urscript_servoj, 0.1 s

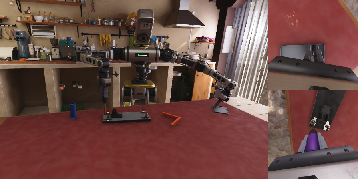R joints 88 56 -93 99 -92 86 -82, 455 -274 917, 0 0 -100, 82 58 0, 30. L joints 34 72 -51 43 97 -92 -165, 280 599 778, -26 -32 -91, -77 63 -1, 10. Torso joints 400. Base. Camera 1499 -140 1274, -96 6 -29, 5 100 3
servoj([1.5382, 0.9770, -1.6173, 1.7319, -1.6026, 1.5018, -1.4262]) # right
rq_move(186) # right
servoj([0.6013, 1.2480, -0.8866, 0.7568, 1.6902, -1.6099, -2.8715]) # left
rq_move(232) # left
set_torso([0.400])
set_base([0.000, 0.000, 0.0000])

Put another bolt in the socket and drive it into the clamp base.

servoj([1.5275, 0.9782, -1.6223, 1.7305, -1.6067, 1.4881, -1.4287]) # right
rq_move(255) # right
servoj([0.5929, 1.2661, -0.8823, 0.7879, 1.6984, -1.6122, -2.8552]) # left
set_base([0.000, 0.000, -0.0003])
